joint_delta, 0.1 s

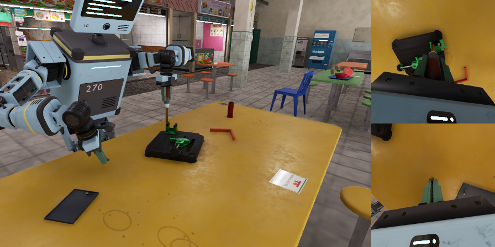R joints 79 54 -56 97 -96 82 -22, 519 -279 90, 4 34 -94, 84 -52 -15, 4. L joints 128 43 -93 118 100 -91 76, 426 167 235, 0 0 -100, -1 100 0, 30. Torso joints 413. Base. Camera 1229 -688 529, -58 74 -35, 78 63 3

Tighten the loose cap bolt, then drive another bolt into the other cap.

R495472512535505465461496 L494501497502494506499471 B500500500
